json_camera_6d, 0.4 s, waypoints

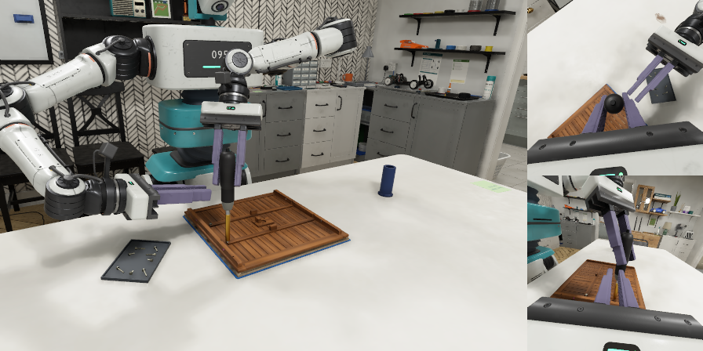R -131 37 769, 80 0 60, 57 31 -76, 14. L -78 10 767, -6 99 -14, -100 -6 5, 34. Base. Camera 457, 3 -94 -35
{"right": {"position": [-0.131, 0.037, 0.769], "rotation": [0.183, -0.952, -0.247, 0.573, 0.307, -0.760], "gripper": 0.014}, "left": {"position": [-0.078, 0.010, 0.767], "rotation": [-0.044, -0.147, -0.988, -0.997, -0.057, 0.053], "gripper": 0.034}, "base": [0.000, 0.000, 0.000]}

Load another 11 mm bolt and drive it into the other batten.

{"right": {"position": [-0.131, 0.037, 0.768], "rotation": [0.181, -0.952, -0.248, 0.573, 0.307, -0.760], "gripper": 0.014}, "left": {"position": [-0.079, 0.008, 0.765], "rotation": [-0.045, -0.148, -0.988, -0.997, -0.057, 0.054], "gripper": 0.000}, "base": [0.000, 0.000, 0.000]}
